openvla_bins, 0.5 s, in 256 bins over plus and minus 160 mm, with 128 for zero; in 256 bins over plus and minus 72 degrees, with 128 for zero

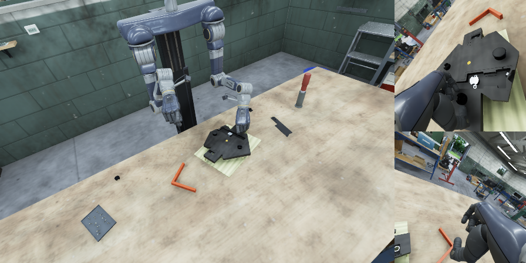R -74 -32 856, 28 86 43, 4 44 -90, 20, tips 17 22 106, 17 71 108, 6 43 74, -10 40 66, -22 39 59. L 241 -5 1096, 11 70 70, 19 -71 68, 19, tips 16 -23 107, 17 -71 108, 6 -44 74, -10 -40 66, -22 -39 60. Base. Camera 829, -12 -72 -68

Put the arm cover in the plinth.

128 128 128 128 128 128 53 128 128 128 128 128 128 128 128 128 128 128 128 128 128 128 123 98 100 127 128 127 50 128 128 128 128 128 128 128 128 128 128 128 128 128 128 128 128 128 128
